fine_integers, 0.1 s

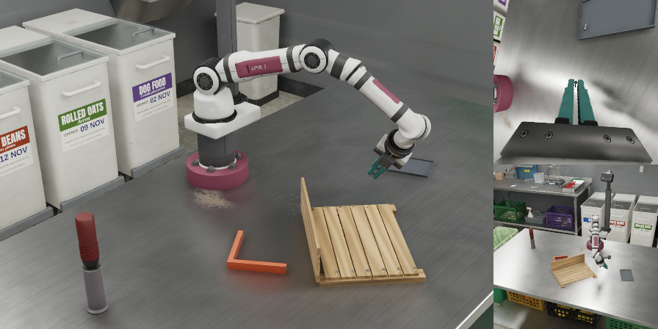R 372 206 50, -57 24 -78, 81 28 -51, 6. Camera 1293 -1259 952, -61 65 -45, 74 67 -3
37205,20588,5034,-15672,-19316,2417,611

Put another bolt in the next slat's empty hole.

38272,18076,5348,-14746,-18676,982,11
